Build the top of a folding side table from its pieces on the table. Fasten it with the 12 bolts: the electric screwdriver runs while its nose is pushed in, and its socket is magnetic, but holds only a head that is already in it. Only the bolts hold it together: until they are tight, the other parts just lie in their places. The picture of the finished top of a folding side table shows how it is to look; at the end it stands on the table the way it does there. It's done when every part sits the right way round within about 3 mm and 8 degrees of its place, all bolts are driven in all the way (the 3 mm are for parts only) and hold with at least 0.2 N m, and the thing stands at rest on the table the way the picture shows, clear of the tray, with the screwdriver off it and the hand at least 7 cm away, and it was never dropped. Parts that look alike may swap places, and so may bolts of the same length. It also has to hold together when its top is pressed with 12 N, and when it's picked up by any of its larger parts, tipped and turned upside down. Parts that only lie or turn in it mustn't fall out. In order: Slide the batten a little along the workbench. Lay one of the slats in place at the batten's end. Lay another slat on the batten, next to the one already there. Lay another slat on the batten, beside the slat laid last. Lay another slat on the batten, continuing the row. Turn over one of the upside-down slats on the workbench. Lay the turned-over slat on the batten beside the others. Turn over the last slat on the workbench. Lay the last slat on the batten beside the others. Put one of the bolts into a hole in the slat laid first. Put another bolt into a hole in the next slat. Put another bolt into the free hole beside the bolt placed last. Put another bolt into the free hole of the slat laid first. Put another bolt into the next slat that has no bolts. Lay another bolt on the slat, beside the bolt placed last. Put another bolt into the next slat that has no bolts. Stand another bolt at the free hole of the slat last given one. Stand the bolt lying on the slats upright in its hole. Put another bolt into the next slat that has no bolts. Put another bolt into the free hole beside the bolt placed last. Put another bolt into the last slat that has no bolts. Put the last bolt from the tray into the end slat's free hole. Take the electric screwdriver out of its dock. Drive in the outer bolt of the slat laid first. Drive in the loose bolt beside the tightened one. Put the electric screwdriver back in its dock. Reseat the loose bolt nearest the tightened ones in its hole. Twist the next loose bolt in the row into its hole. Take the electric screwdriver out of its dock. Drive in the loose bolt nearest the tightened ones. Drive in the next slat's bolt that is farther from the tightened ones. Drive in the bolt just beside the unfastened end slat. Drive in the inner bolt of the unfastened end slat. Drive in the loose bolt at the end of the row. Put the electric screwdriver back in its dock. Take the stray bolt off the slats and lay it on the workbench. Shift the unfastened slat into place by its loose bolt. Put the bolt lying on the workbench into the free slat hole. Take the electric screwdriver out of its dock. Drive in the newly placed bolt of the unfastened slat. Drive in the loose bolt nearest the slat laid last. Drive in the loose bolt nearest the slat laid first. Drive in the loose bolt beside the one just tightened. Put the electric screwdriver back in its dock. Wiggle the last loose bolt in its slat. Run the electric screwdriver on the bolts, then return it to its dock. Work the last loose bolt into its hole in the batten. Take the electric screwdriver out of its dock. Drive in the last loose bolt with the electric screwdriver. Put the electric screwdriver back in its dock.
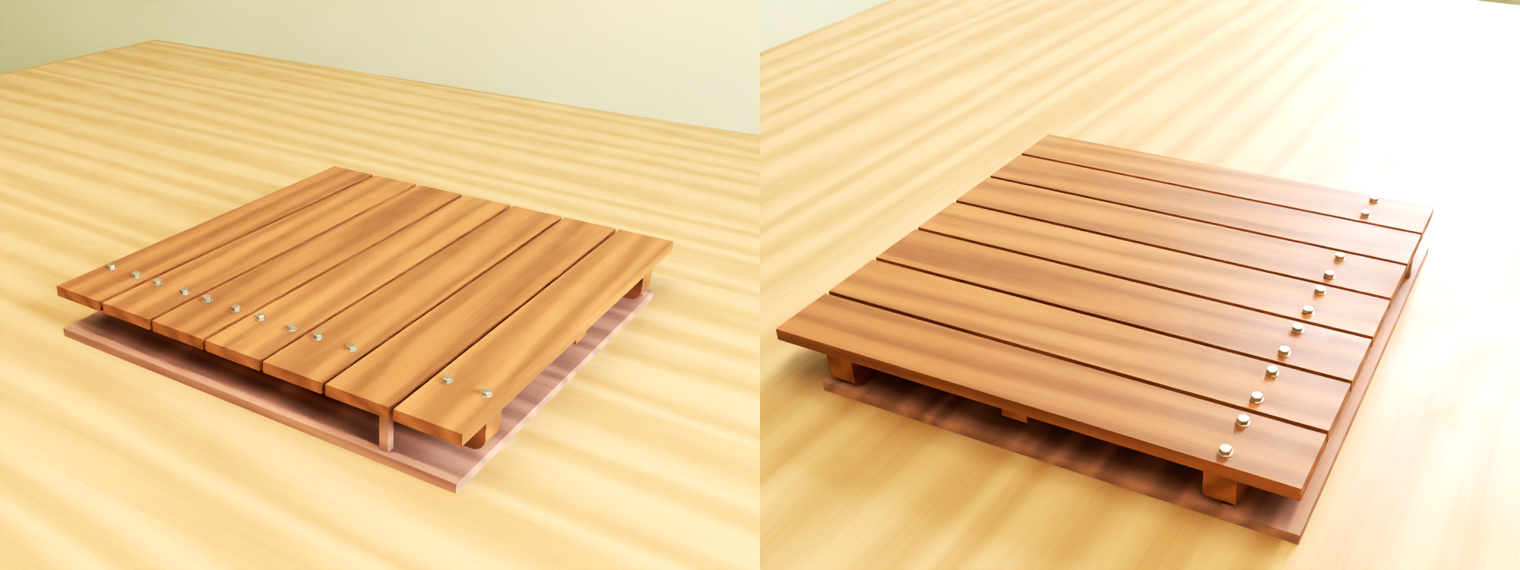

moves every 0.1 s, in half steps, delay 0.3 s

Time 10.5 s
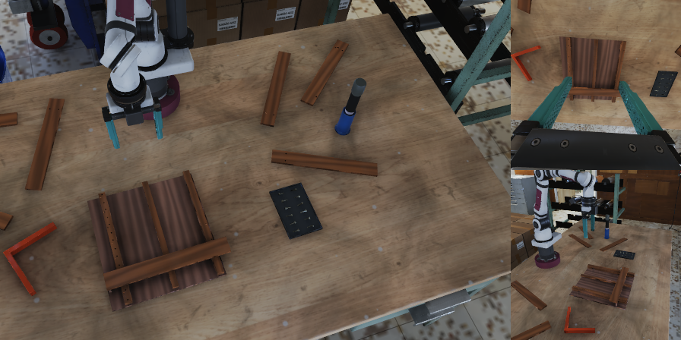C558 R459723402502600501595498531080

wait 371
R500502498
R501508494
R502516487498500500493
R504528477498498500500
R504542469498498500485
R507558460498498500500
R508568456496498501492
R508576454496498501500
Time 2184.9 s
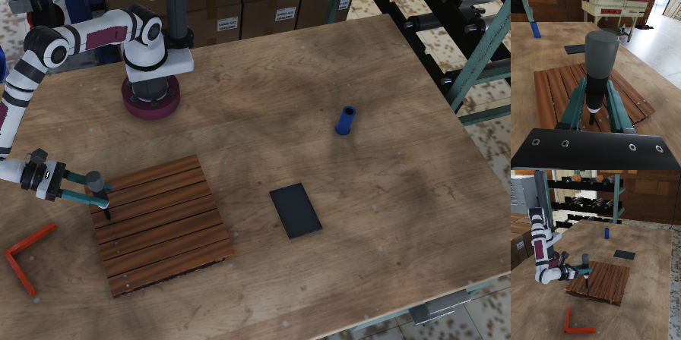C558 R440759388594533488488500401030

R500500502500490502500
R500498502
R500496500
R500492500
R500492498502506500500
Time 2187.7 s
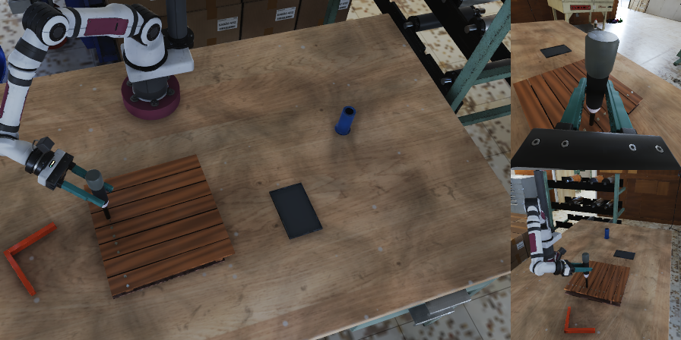C558 R440758386588533465463500407030

R500510500
R500510500
hold
R500508500
hold
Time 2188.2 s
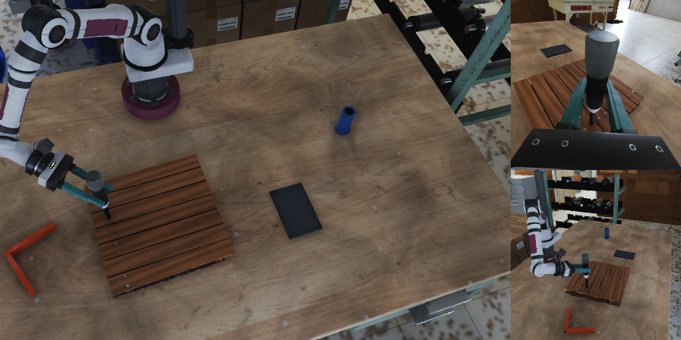C558 R440759386588532465463500407030

hold
R502506500
hold
hold
hold
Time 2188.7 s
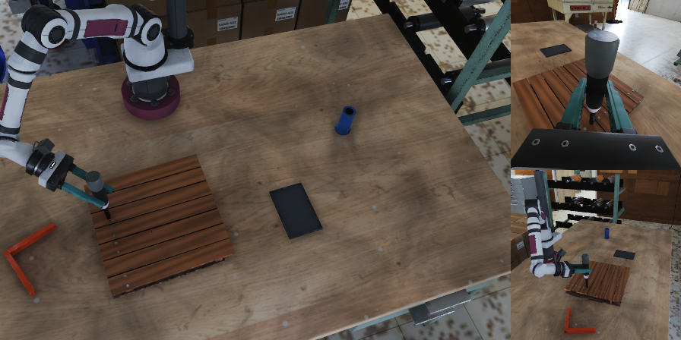C558 R440759386588532465462500407030

hold
hold
hold
hold
R500502500
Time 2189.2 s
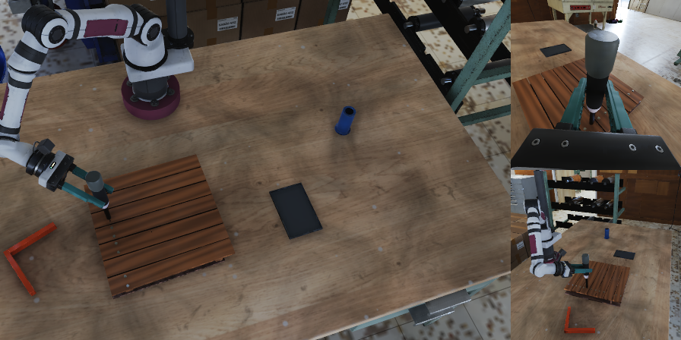C558 R440759386588533465462500407030

R500500500
R500500500
R502500500500498500500
R500500502500492500500
R500500502500490500500
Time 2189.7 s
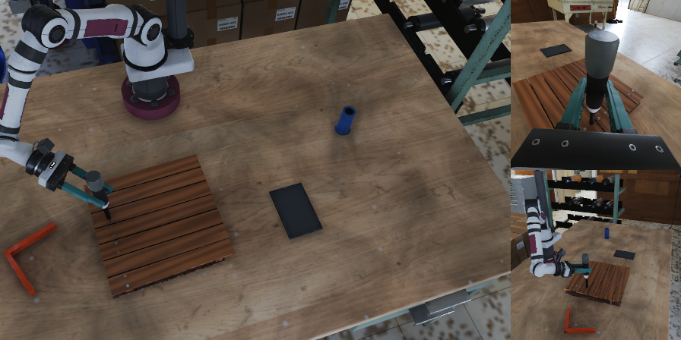C558 R440759386588533465463500407030

R500498502
R502496502
R500494500
R500492500500502500500
R498494498500512500500
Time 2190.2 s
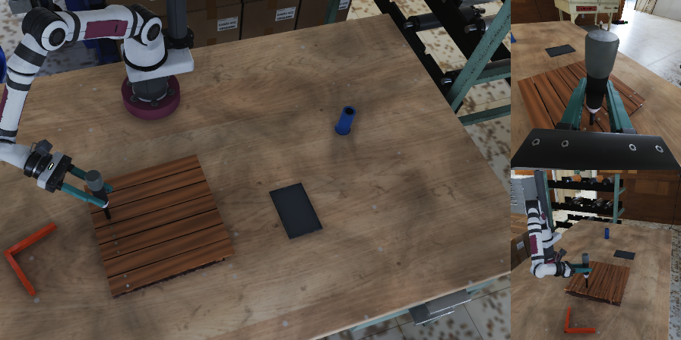C558 R440758387589533469467500406030

R497496496500518500500
R497498496500520500500
R499498496500520500500
R500498498500520500500
R498498498500520500500
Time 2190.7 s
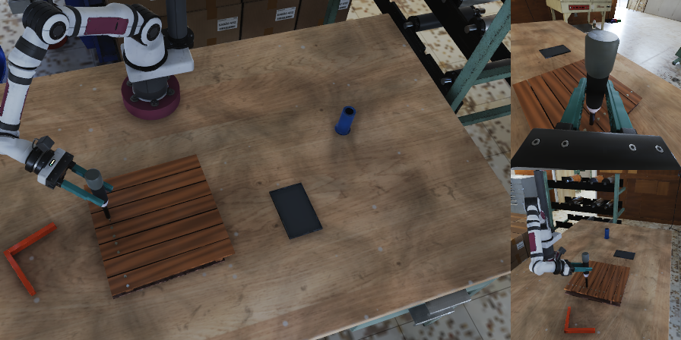C558 R440757386586533460458500409030

R497500496500520500500
R497498496500516500500
hold
R500496500
hold
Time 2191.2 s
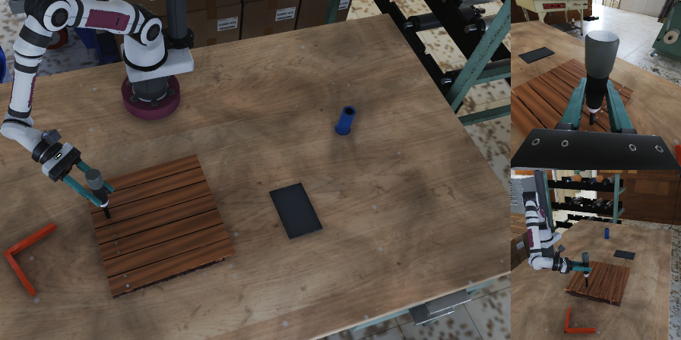C558 R439757385577533445442500419030

hold
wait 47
R500500500500502500500
hold
R502502502502500502500
R502504502
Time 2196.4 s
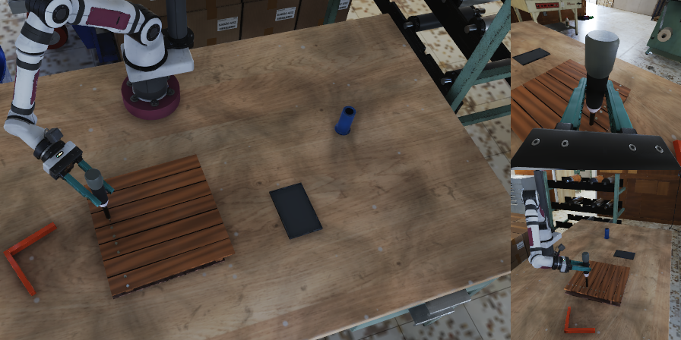C558 R439757385576533443440500420030

R500504500500500500500
R498506500
R498506500
R500506502
R500508502
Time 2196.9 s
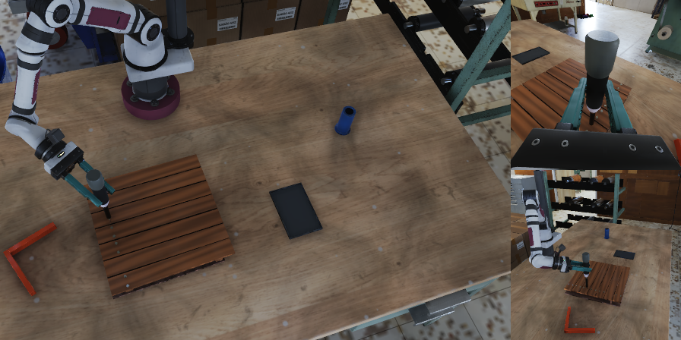C558 R440758385575534443440500420030

R500510500
R500510500
hold
R500508500
R500506500
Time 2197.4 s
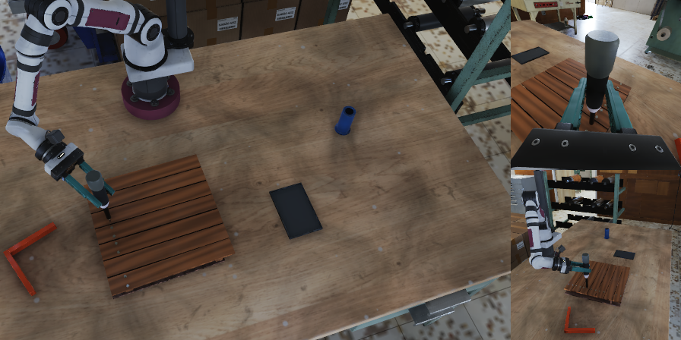C558 R439759385575533443439500420030

hold
hold
hold
hold
hold
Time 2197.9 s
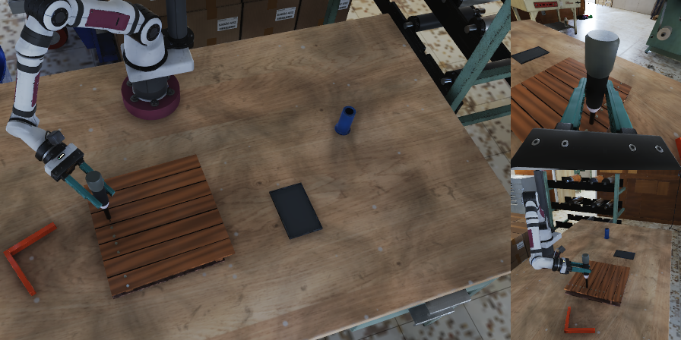C558 R439759385575533443440500420029

hold
hold
hold
hold
R502502502
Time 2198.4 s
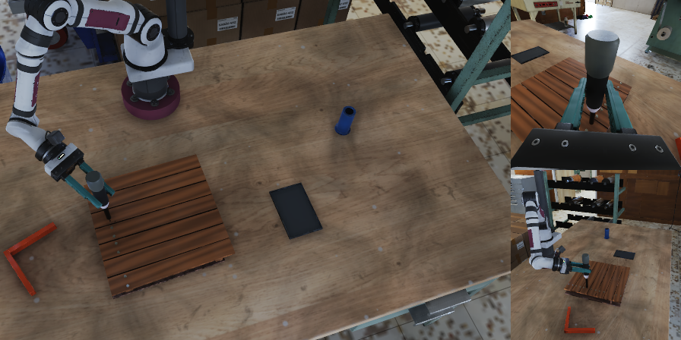C558 R439759385575533443440500420029

R500500500
R500498500
R502498502500496500500
R502500502500490500500
R502500502500490500500
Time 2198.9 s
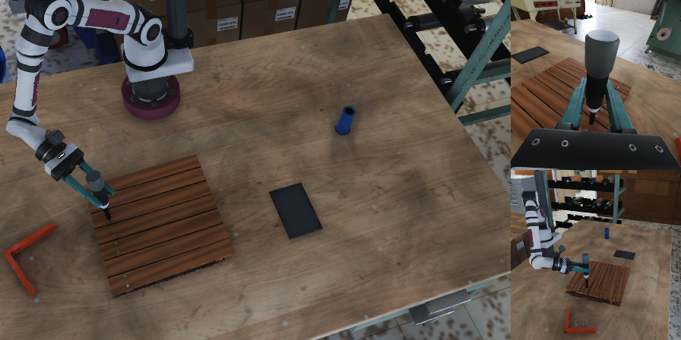C558 R439759385575533443440500420029

R500498502
R500494500
R500492500
R502490500500492500500
R502494502500480500500
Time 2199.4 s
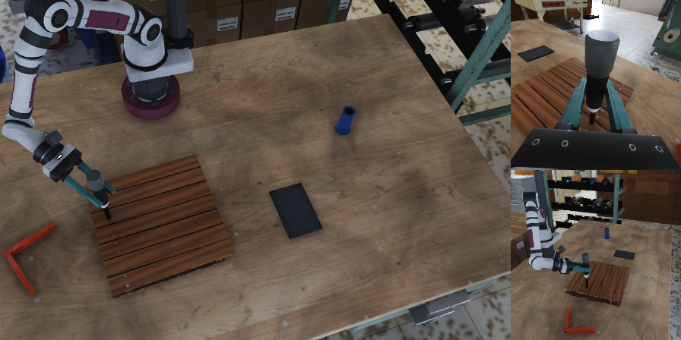C558 R440758386578533447444499417029

R503498506500472500500
R503500506500470500500
R501500506500470500500
R501500506500470500500
R501500504500470498500
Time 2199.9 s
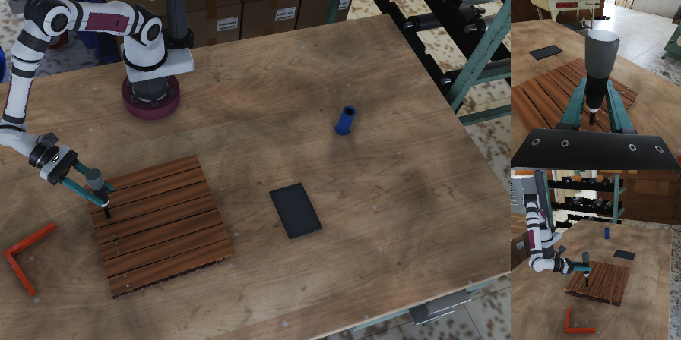C558 R440757386585534460458500409029

R501498504500470498500
R503498504500476500500
R502498502
hold
hold
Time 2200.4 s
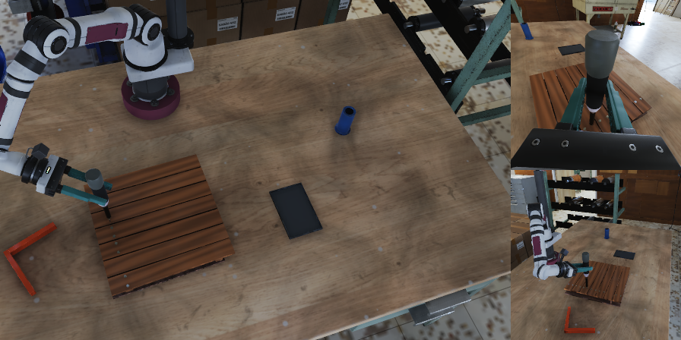C558 R441757388593534488487500401029

R500498500
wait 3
R500500500
R500502500
R498504500
R498504500
R500504500
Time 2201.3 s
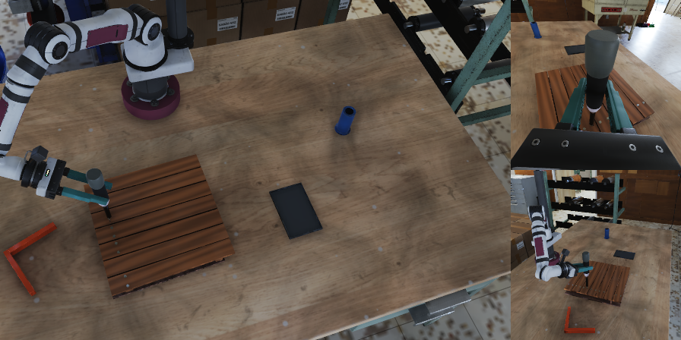C558 R441757388593534488488500401029

R500504500
R500506502
R500510502
R500510500
R500510500
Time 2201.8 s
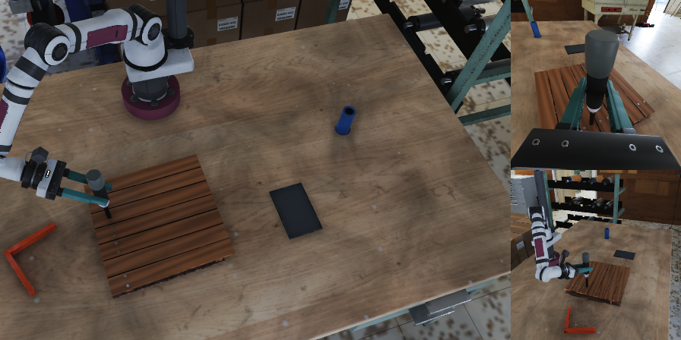C558 R441758388594533488488500401029

R500510502
hold
R501510504
hold
R500506500500500500500
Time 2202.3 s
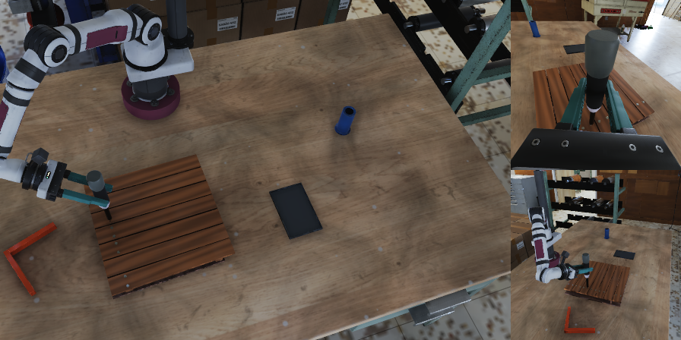C558 R441759388594533488487498401030

hold
hold
hold
hold
hold
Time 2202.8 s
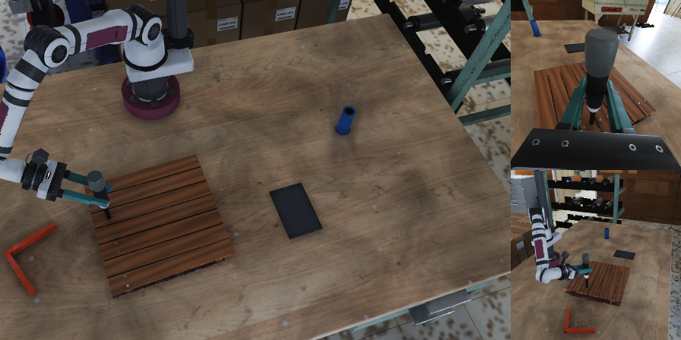C558 R441759388594533488488500401029

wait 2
R500502502
R500500502
R500498500
R502498500500498500500
R502498502500494500500
R500498502500490500500
R500496502
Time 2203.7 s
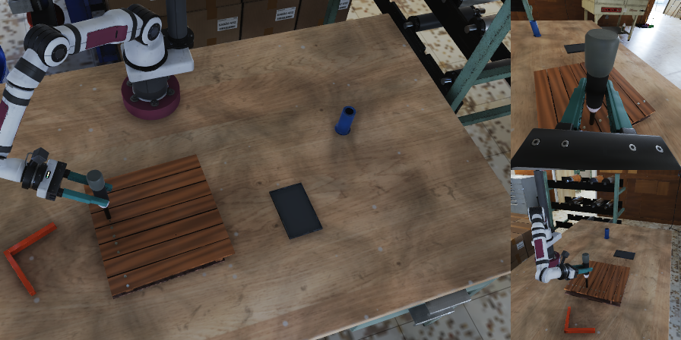C558 R441759388594533488488500401029

R500494500
R500490500
R500490500
R500492498500508500500
R499494496500518500500
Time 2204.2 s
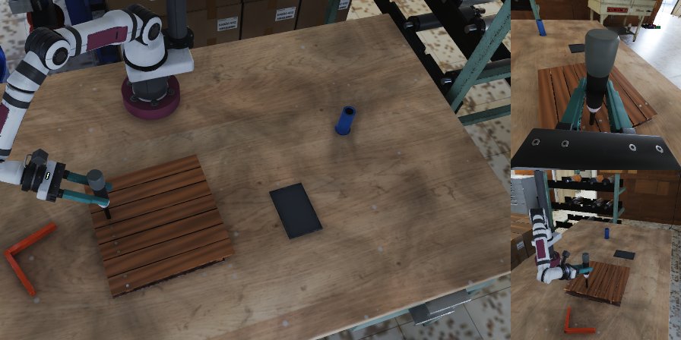C558 R441758388594534493493500400029

R497498496500520500500
R497500496500520500500
R497498496500520500500
R499498496500520500500
R500500498502520500500
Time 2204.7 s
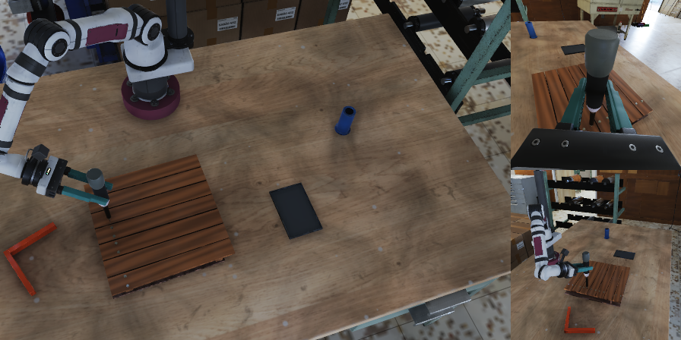C558 R441757387592534482481499402029

R498498498502518500500
R498496498500512500500
hold
hold
hold
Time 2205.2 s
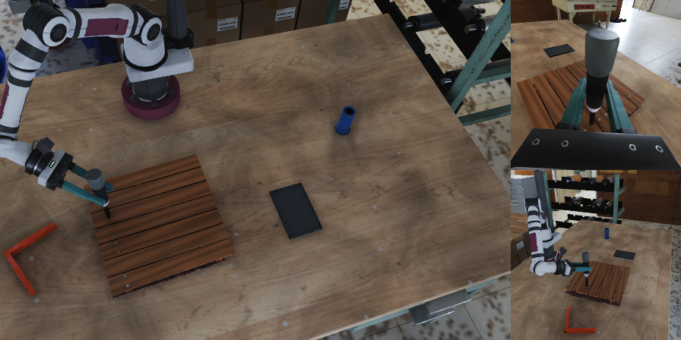C558 R440757387587534465463500407029

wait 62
R500500500
R498504500
R498506500
R500506500
R500506500
R500506500
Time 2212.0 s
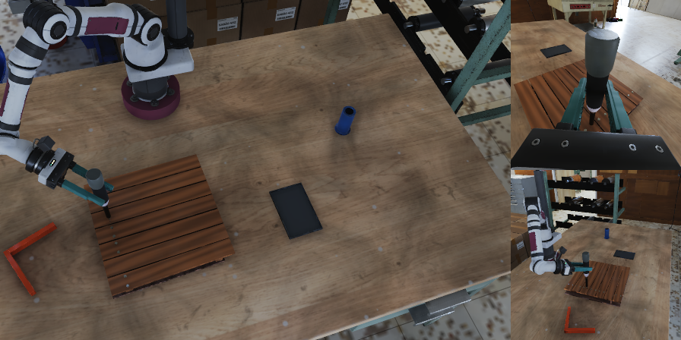C558 R440757387587534465462500407029

R500508500
R500510500
R500510500
R500510502
R502510500500500500500
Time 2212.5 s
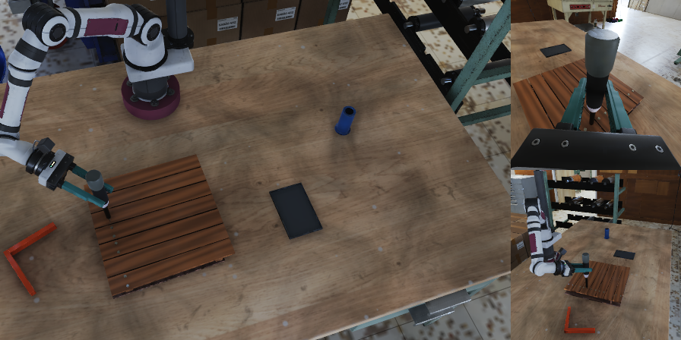C558 R440759386587533465462500407029

hold
R502508500
hold
hold
hold
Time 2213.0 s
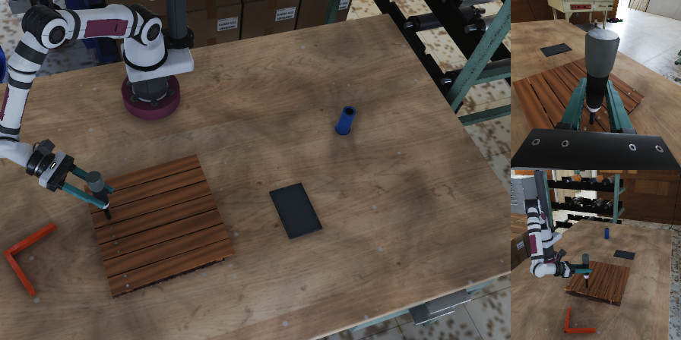C558 R440760386588533465462500407029

hold
hold
hold
hold
hold
hold
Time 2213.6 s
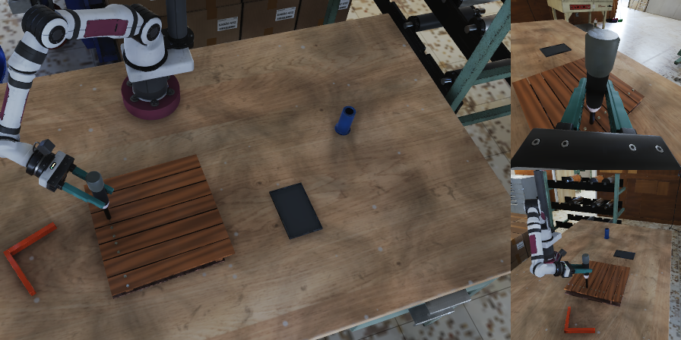C558 R440760386587533465462501407029

R502506502
R502504502
R500502500
R500500500
R502500502500496500500
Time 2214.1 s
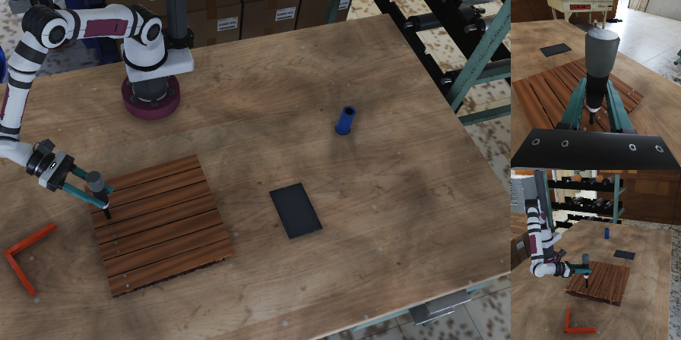C558 R440759386587533464462500407029

R503500504500490502500
R501500504500490502500
R500498502500496500500
R500496500
R500494500
